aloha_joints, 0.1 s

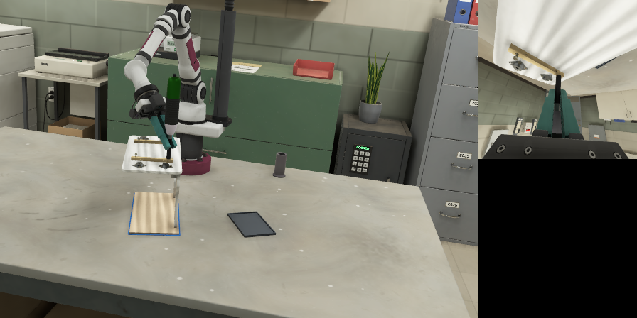R joints 10 23 104 48 55 -121, 488 76 243, 44 59 -68, -80 60 0, 10. Camera 1778 473 669, -94 -15 -32, -19 98 9
[0.176, 0.405, 1.817, 0.841, 0.966, -2.106, 0.13]

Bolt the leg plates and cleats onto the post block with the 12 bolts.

[0.216, 0.555, 1.573, 0.587, 1.318, -2.311, 0.01]
